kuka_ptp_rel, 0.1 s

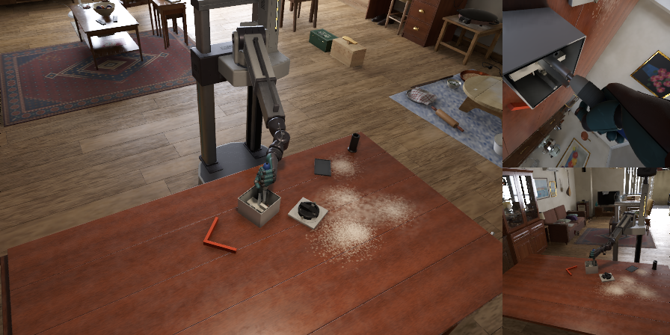R joints 16 75 189 -89 -34 4, 777 -371 939, 3 -99 -13, 98 5 -20, 0, tips 35 65 102, 19 35 78, 5 28 74, -8 26 69, -21 28 66. Torso joints 678. Base. Camera 1667 -894 1919, -65 38 -66, 47 88 3

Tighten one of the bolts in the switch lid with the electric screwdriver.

PTP_REL {A1 -0.01, A2 -0.09, A3 0.5, A4 -0.12, A5 -0.01, A6 0.15}
